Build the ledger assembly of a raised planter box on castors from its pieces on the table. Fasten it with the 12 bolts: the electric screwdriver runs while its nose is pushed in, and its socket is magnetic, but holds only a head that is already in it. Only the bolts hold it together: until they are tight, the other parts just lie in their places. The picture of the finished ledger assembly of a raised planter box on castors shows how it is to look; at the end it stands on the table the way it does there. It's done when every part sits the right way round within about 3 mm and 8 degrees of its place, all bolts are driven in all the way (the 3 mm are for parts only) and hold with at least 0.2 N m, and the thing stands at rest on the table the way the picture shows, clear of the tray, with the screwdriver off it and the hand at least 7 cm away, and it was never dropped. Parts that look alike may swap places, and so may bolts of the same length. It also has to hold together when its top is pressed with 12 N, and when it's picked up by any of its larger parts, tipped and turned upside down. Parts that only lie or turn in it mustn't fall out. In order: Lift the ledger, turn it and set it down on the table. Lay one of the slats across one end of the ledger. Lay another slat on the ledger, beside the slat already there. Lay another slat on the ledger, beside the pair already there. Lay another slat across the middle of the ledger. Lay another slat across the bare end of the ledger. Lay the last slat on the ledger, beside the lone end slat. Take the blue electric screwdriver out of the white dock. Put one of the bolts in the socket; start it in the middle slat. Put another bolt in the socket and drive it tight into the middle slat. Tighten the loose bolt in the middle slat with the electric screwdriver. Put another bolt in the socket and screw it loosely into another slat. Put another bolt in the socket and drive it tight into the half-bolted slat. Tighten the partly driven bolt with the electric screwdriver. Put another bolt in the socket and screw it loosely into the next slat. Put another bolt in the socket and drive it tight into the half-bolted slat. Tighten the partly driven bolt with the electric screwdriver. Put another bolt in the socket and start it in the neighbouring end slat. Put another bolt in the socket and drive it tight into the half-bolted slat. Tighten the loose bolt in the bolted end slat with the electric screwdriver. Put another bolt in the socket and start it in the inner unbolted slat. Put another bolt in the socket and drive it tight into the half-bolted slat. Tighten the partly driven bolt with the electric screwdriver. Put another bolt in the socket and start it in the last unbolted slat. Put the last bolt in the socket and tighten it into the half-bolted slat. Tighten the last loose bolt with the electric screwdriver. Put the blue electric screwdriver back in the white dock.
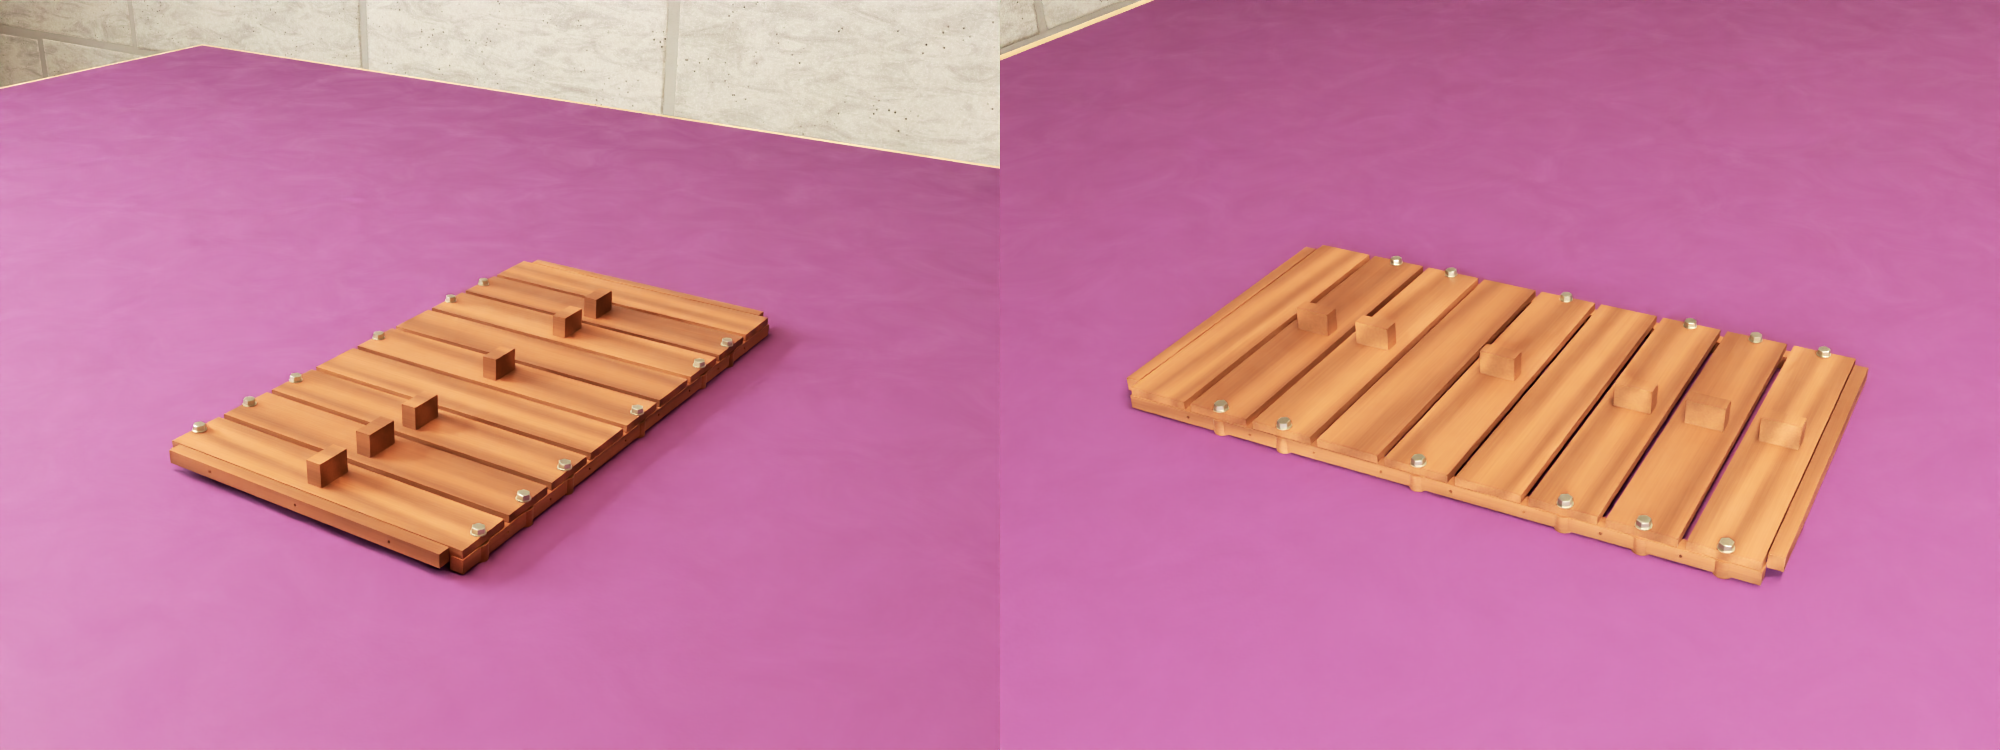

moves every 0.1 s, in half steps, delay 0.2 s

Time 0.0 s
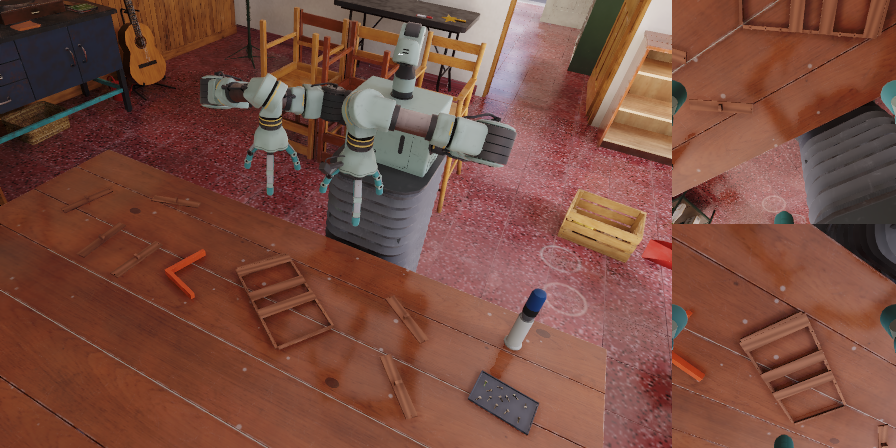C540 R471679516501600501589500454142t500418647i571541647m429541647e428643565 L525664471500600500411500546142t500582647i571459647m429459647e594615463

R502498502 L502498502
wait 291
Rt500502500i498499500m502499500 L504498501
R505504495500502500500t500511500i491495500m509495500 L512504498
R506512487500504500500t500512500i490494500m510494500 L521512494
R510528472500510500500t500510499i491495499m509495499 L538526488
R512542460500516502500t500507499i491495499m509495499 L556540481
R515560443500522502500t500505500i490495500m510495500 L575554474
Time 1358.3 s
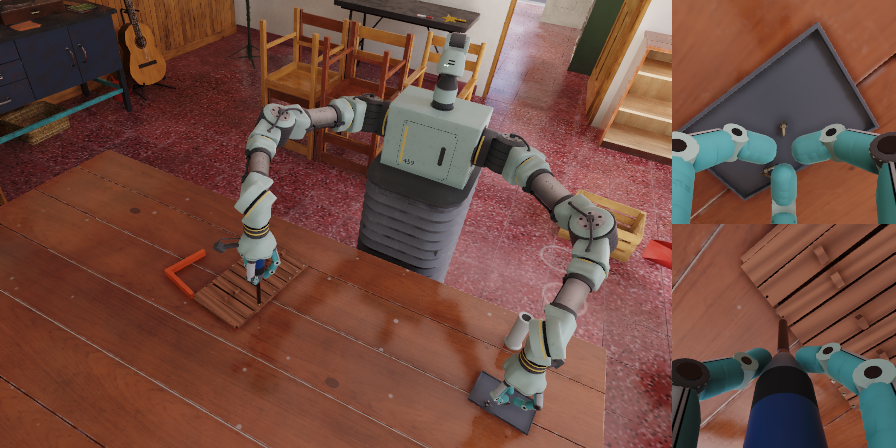C540 R468715452499600501521499598021t500481646i517508646m483508646e474644522 L623743387499600500575500434014t500515632i513493633m487492632e660655441

Rt499519490
Rt499519490
Rt499519490
Rt499519490
Rt499519490
Rt499519490
Rt499519490
Rt499519490
Rt499519490
Rt499519490
Rt499519490
Rt499519490
Rt499519490
R501498504t499519490
R498500502t499519490
R496502503t499519490
R496500503t499519490
Rt499519490
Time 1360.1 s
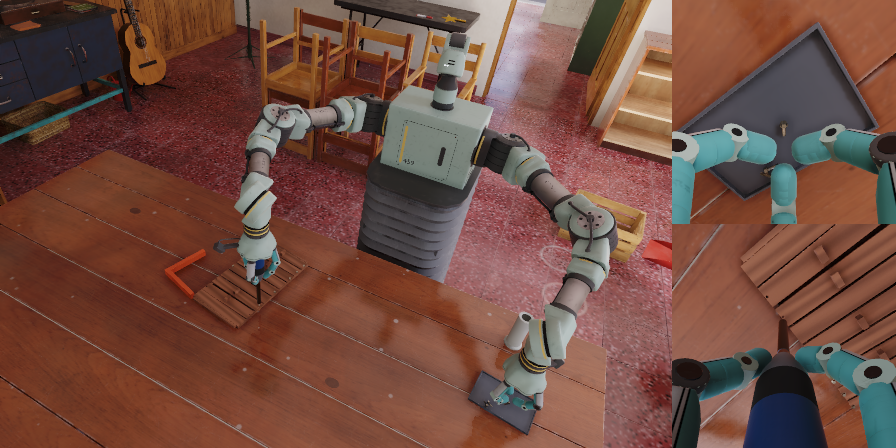C540 R468716452499600501521499598021t500481646i517508646m483508646e474644522 L623743387499600500575500434014t500515632i513493633m487492632e660655441

R501498504t499519490
R501498504t499519490
R501500504t499519490
R501500504t499519490
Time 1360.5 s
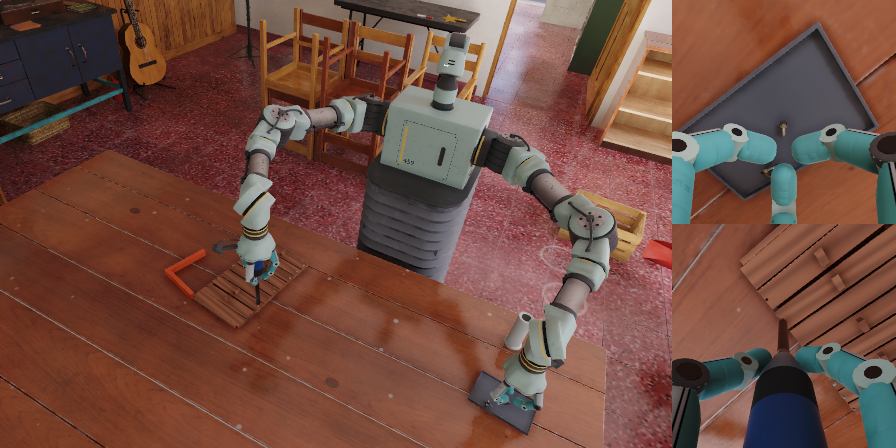C540 R467716452499600501522499598021t500481646i517508646m483508646e474644522 L623743387499600500575500434014t500515632i513493633m487492633e660655441

R500502502t499519490
Rt499519490
Rt499519490
Rt499519490
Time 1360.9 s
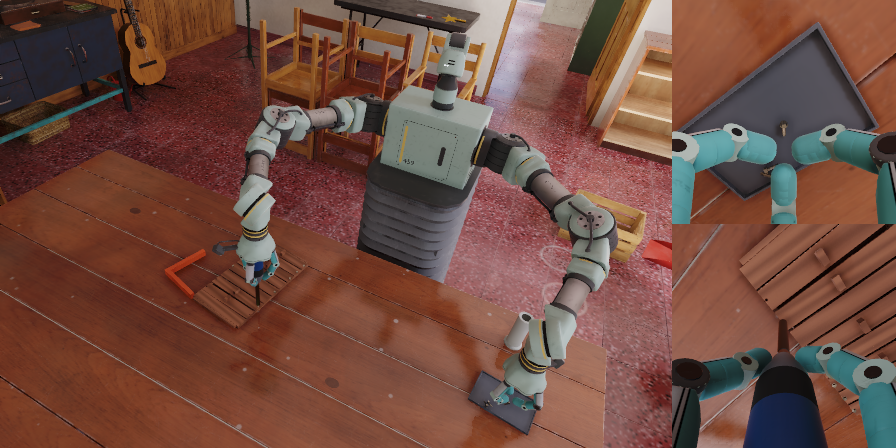C540 R467717452499600501522499598021t500481646i517508646m483508646e474645522 L623743387499600500575500434014t500515632i513493633m487492632e660655441

Rt499519490
Rt499519490
Rt499519490
Rt499519490
Rt499519490
Rt499519490
Rt499519490
Rt499519490
Rt499519490
Rt499519490
Rt499519490
Rt499519490
Rt499519490
Rt499519490
Rt499519490
Rt499519490
Rt499519490
Rt499519490
Rt499519490
Rt499519490
Rt499519490
Rt499519490
Rt499519490
Rt499519490
Rt499519490
Rt499519490
Rt499519490
Rt499519490
Rt499519490
Rt499519490
Rt499519490
Rt499519490
Rt499519490
Rt499519490
Rt499519490
Rt499519490
Rt499519490
Rt499519490
Rt499519490
Rt499519490
Rt499519490
Rt499519490
Rt499519490
Rt499519490
Rt499519490m529486480
Rt499519490
Rt499519490
Rt499519490
Rt499519490
Rt499519490
Rt499519490
Rt499519490
Rt499519490
Rt499519490
Rt499519490
Rt499519490
Rt499519490
Rt499519490
Rt499519490
Rt499519490
Rt499519490
Rt499519490
Rt499519490
Rt499519490
Rt499519490
Rt499519490
Rt499519490
Rt499519490
Rt499519490
Rt499519490
Rt499519490
Rt499519490
Rt499519490
R501496506t499519490
R503496506t499519490
R503498506t499519490
R503498504t499519490
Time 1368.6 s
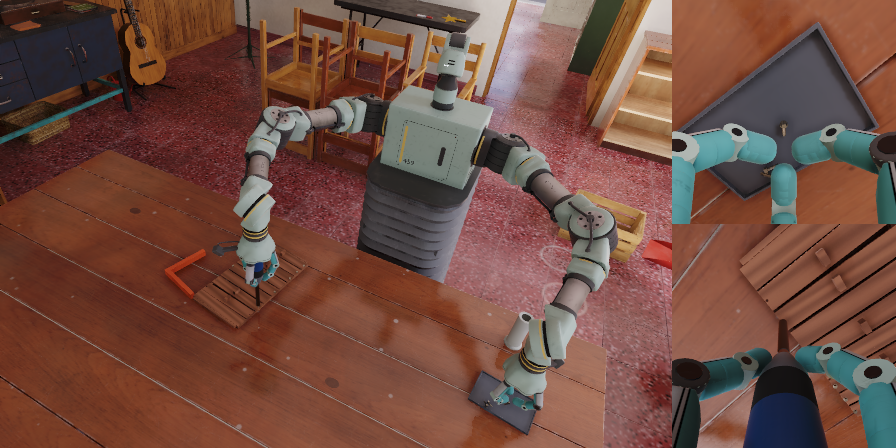C540 R467718452499600501521499598021t500481646i517508646m483508646e474645522 L623743387499600500575500434014t500515632i513493633m487492632e660655441

R501500504t499519490
R501502504t499519490
R501500504t499519490
Rt499519490
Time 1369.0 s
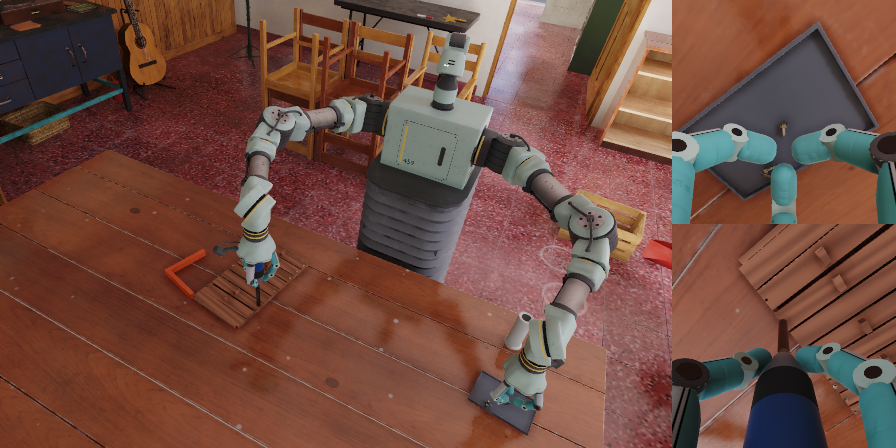C540 R467718452499600501521499598021t500481646i517508646m483508646e474645522 L623743387499600500575500434014t500515632i513493633m487492633e660655441

Rt499519490
Rt499519490
Rt499519490
Rt499519490
Rt499519490
Rt499519490
Rt499519490
Rt499519490
Rt499519490
Rt499519490
Rt499519490
Rt499519490
Rt499519490
Rt499519490
Rt499519490
Rt499519490
Rt499519490
Rt499519490
Rt499519490
Rt499519490
Rt499519490
Rt499519490
Rt499519490
Rt499519490
Rt499519490
Rt499519490
Rt499519490
Rt499519490
Rt499519490
Rt499519490
Rt499519490
Rt499519490
Rt499519490
Rt499519490
Rt499519490
Rt499519490
Rt499519490
Rt499519490
Rt499519490
Rt499519490
Rt499519490
Rt499519490
Rt499519490
Rt499519490
Rt499519490
Rt499519490
Rt499519490
Rt499519490
Rt499519490
Rt499519490
Rt499519490
Rt499519490
Rt499519490
Rt499519490
Rt499519490
Rt499519490
Rt499519490
Rt499519490
Rt499519490
Rt499519490
Rt499519490
Rt499519490
Rt499519490
Rt499519490
Rt499519490
Rt499519490
Rt499519490
Rt499519490
Rt499519490
Rt499519490
Rt499519490
Rt499519490
Rt499519490
Rt499519490
Rt499519490
R501496504t499519490
R499496504500482498500t499519490
R499496504500448498500t499519490
R500496502500416500500t499519490
R502496502500398500500t499519490m528485479
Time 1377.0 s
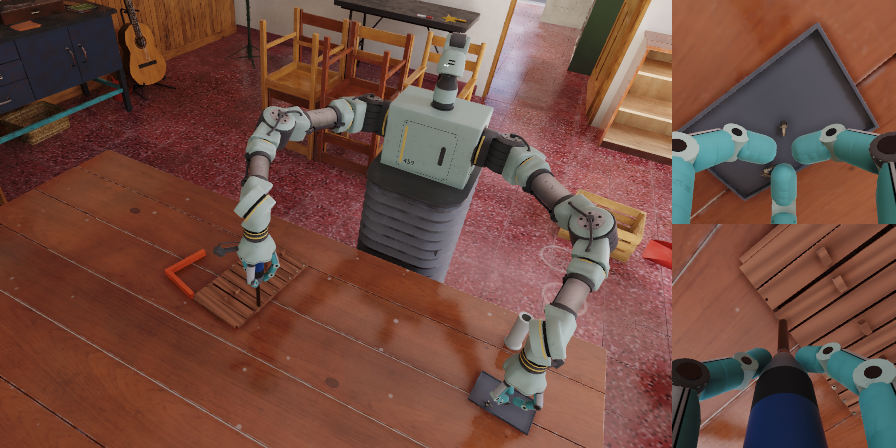C540 R467718452499600501517499599021t500481646i517508646m483508646e474646522 L623743387499600500575500434014t500515632i513493633m487492632e660655441

R503496504500396500500t499519490
R503498504500396500500t499519490
Rt499519490
R501498506500498500500t499519490
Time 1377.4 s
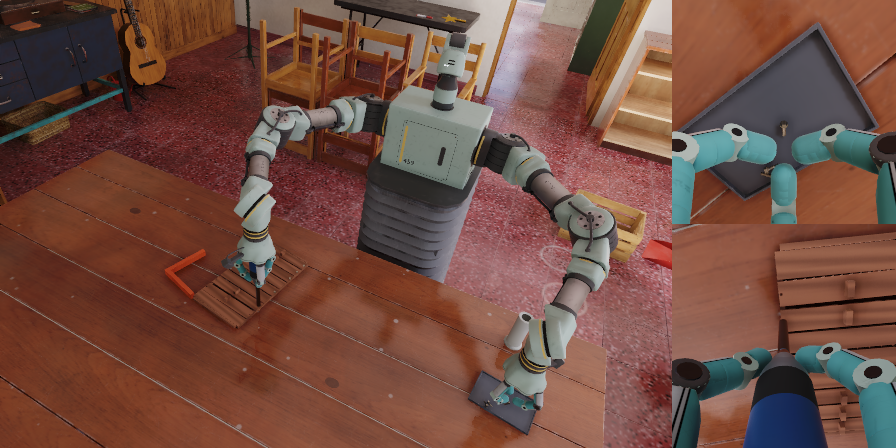C540 R467718452499600500460499592021t500481646i517508646m483508646e474645522 L623743387499600500575500434014t500515632i513493633m487492632e660655441

R499498506500562500500t499519490
R499498504500596500500t499519490
R496498503t499519490
R498498502500502500500t499519490i470486479
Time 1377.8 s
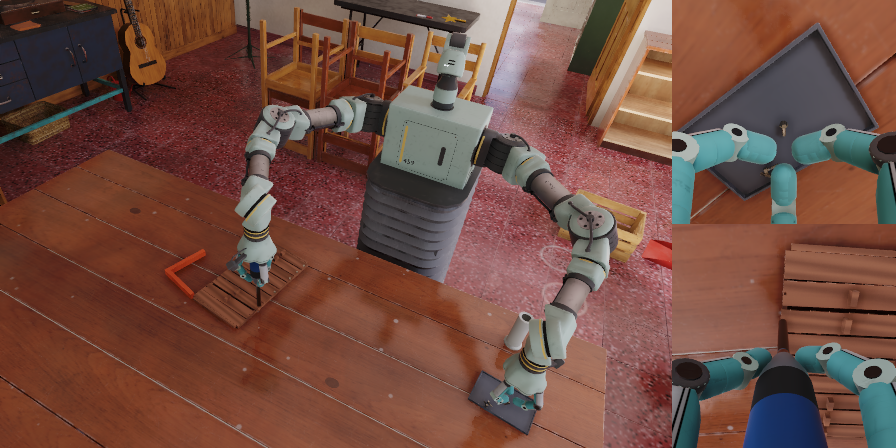C540 R468718452499600500460499592021t500481646i517508646m483507646e473645522 L623743387499600500575500434014t500515632i513493633m487492633e660655441

R500498502500456500500t499519490m528486480
R502498502498456500500t499519490
R502498502498498500500t499519490
R501498504498548500500t499519490
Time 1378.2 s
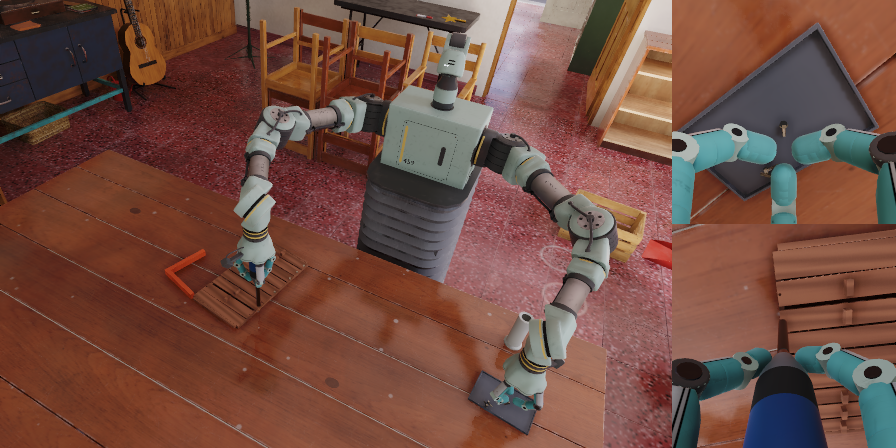C540 R467718452499600500465499594021t500481646i517508646m483508646e474645522 L623743387499600500575500434014t500515632i513493633m487492632e660655441

R501498504500582500500t499519490
R499498504500600500500t499519490
R499498504500586500500t499519490
R499498504500554500500t499519490
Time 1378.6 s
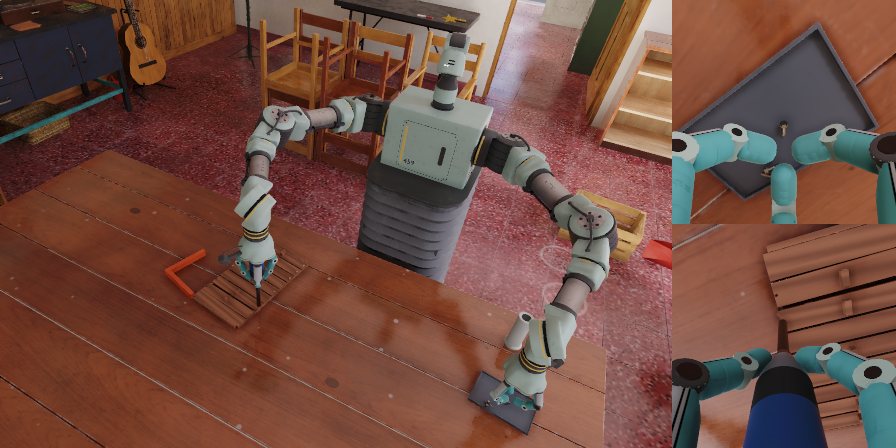C540 R467718452499600500490499600021t500481646i516508646m483508646e473645522 L623743387499600500575500434014t500515632i513493633m487492632e660655441

Rt499519490
Rt499519490
Rt499519490
Rt499519490
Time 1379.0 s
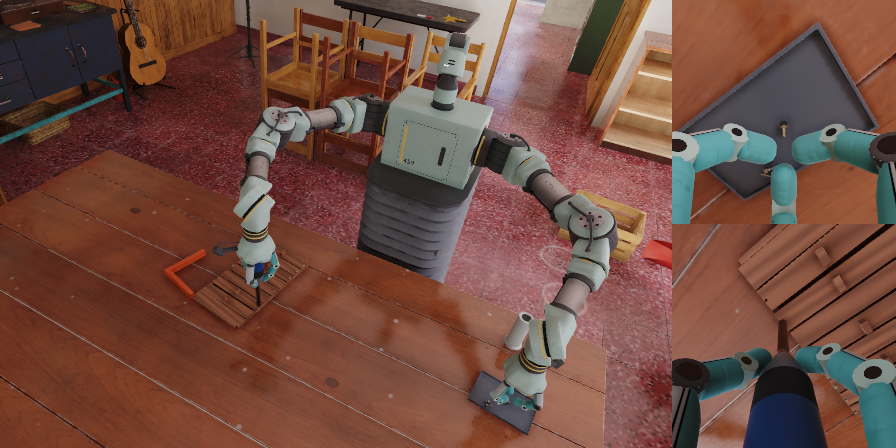C540 R467718452499600501522499598021t500481646i516509646m483508646e474646522 L623743387499600500575500434014t500515632i513493633m487492632e660655441

Rt499519490
Rt499519490m529486480
Rt499519490
Rt499519490
Rt499519490
Rt499519490
Rt499519490
Rt499519490
Rt499519490
Rt499519490
Rt499519490i471485478
Rt499519490
Rt499519490
Rt499519490i471485479
Rt499519490
Rt499519490
Rt499519490
Rt499519490
Rt499519490
Rt499519490
Rt499519490
Rt499519490
Rt499519490
Rt499519490
Rt499519490
Rt499519490
Rt499519490
Rt499519490
Rt499519490
Rt499519490
Rt499519490
Rt499519490
Rt499519490
Rt499519490
Rt499519490
Rt499519490
Rt499519490
Rt499519490
Rt499519490
Rt499519490
Rt499519490
Rt499519490
Rt499519490
Rt499519490
Rt499519490
Rt499519490
Rt499519490
Rt499519490m529487479
Rt499519490
Rt499519490m529487480
Rt499519490
Rt499519490
Rt499519490
Rt499519490
Rt499519490
Rt499519490
Rt499519490
Rt499519491
Rt499519491
Rt499519490
Rt499519490
Rt499519490
Rt499519490
Rt499519490
Rt499519490
Rt499519490
Rt499519490
R501496504t499519490
Rt499519490
R501494504t499519490
Rt499519490
R501496504t499519490
